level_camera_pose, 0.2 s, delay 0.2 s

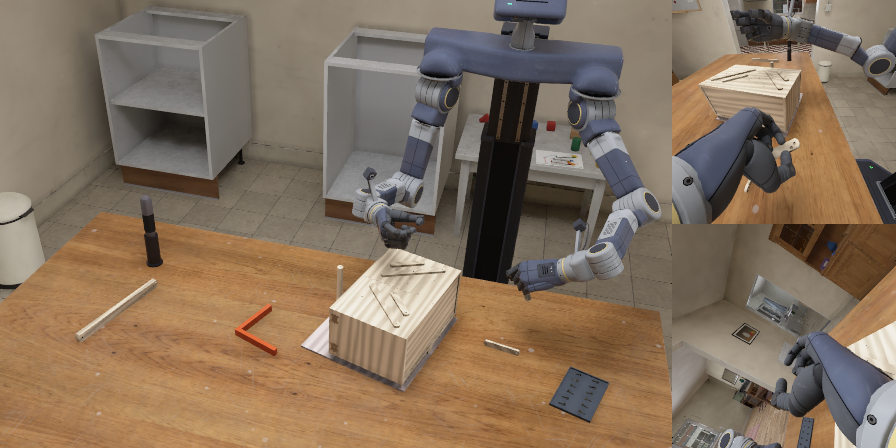R 214 898 1408, 85 -18 -49, -50 -2 -87, 12, tips 17 28 106, 17 66 108, 6 43 74, -10 41 66, -21 39 59. L 484 1072 1443, -12 81 57, 99 10 7, 4, tips 18 -33 106, 18 -59 108, 6 -45 63, -10 -43 56, -22 -42 51. Base. Camera 1230, 1 53 85, 100 -2 0
R553724602585482451450498413012t500500500i500500500m500500500r500500500l500500500 L621768611488581557599510507004t500500500i500500500m500500500r500500500l500500500 B500500500

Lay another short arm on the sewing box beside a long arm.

R565724600589479459458498409012t500499500i500501500m499500500 L613750605455559567588515545000t500492495i502509495m500501501
